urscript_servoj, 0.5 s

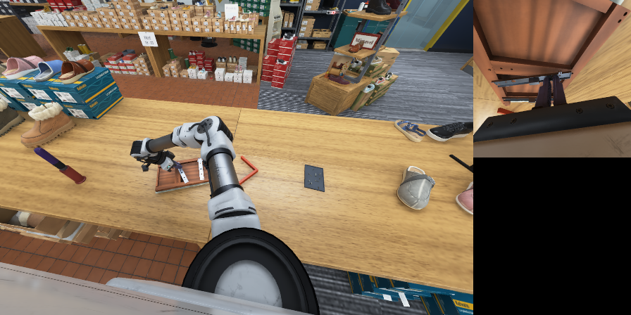R joints -16 92 -117 76 -102 84 137, 691 388 44, 36 -31 -88, 65 76 0, 6. Torso joints 678. Base. Head 9 50. Camera 246 12 705, 64 10 -77, 16 -99 0
servoj([-0.2839, 1.6035, -2.0475, 1.3326, -1.7803, 1.4617, 2.3901])
rq_move(241)
set_torso([0.678])
set_base([0.000, 0.000, 0.0000])
set_head([0.1565, 0.8715])

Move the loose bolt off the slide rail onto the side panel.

servoj([-0.2845, 1.6031, -2.0477, 1.3309, -1.7800, 1.4615, 2.3888])
rq_move(248)
set_base([0.000, 0.000, 0.0001])
